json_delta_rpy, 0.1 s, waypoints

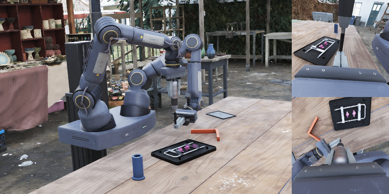R 372 43 230, 0 0 -100, -31 -95 0, 35. L 371 55 72, 9 -97 -24, -100 -9 0, 1. Base. Camera 1277 -1398 583, -58 79 -21, 81 58 -6

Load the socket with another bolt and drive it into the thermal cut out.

{"right": {"position": {"x": -0.1, "y": 0.2, "z": 0.3}, "rotation": {"roll": -0.4, "pitch": -0.4, "yaw": -19.1}, "grip": 0.00}, "left": {"position": {"x": 0.3, "y": 0.3, "z": 0.3}, "rotation": {"roll": 0.2, "pitch": -0.1, "yaw": 0.0}, "grip": 0.00}, "base": {"forward": 0.0, "left": -1.0, "turn_left": 0.0}}
